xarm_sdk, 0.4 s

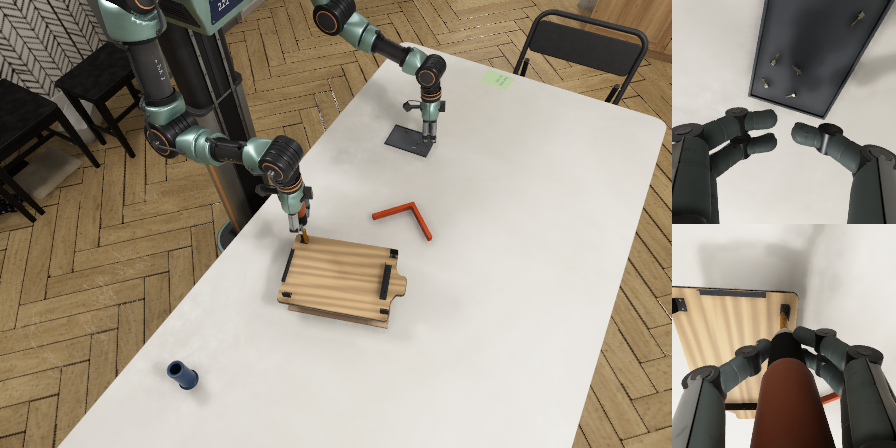R 399 -265 198, 1 6 -100, -42 91 5, 18, tips 0 -18 145, 12 16 146, -12 18 146. L 517 282 51, 15 -4 -99, -30 95 -8, 11, tips 0 15 130, 12 -14 131, -12 -13 131. Base. Camera 828 -720 1088, -32 45 -83, 86 52 -5
right.set_servo_cartesian([399.0, -265.2, 198.2, 177.0, 2.0, -155.2])
right.set_gripper_position(124)
right.move_thumb(0.0, -18.5, 144.8)
right.move_index(11.5, 16.1, 145.6)
right.move_middle(-11.5, 17.9, 145.9)
left.set_servo_cartesian([516.9, 282.3, 51.1, -175.4, 7.5, -161.8])
left.set_gripper_position(75)
left.move_thumb(0.0, 14.8, 129.7)
left.move_index(11.5, -13.6, 130.5)
left.move_middle(-11.5, -13.1, 131.0)
base.move(0.0, 0.0, 0.0)

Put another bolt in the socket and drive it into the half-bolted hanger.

right.set_servo_cartesian([399.1, -265.2, 198.9, 176.9, 1.8, -155.2])
right.set_gripper_position(24)
right.move_thumb(0.0, 12.6, 128.7)
right.move_index(11.5, -6.6, 135.6)
right.move_middle(-11.5, -10.0, 132.0)
left.set_servo_cartesian([516.6, 282.3, 51.2, -175.4, 7.5, -161.8])
left.set_gripper_position(78)
left.move_thumb(0.0, 15.0, 129.7)
left.move_index(11.5, -14.5, 131.1)
left.move_middle(-11.5, -13.2, 131.0)
base.move(-0.1, 0.0, 0.0)
